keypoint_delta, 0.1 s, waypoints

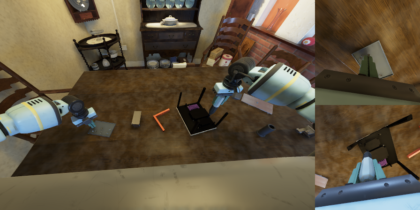R 332 433 383, 0 100 1, -100 0 -7, 33. L -407 591 329, 0 100 0, 77 0 64, 2. Base. Camera 630, 0 76 64, 100 0 0

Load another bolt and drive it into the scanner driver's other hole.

R500505500490501499510501501 L501497500497501496504501502 B500500500
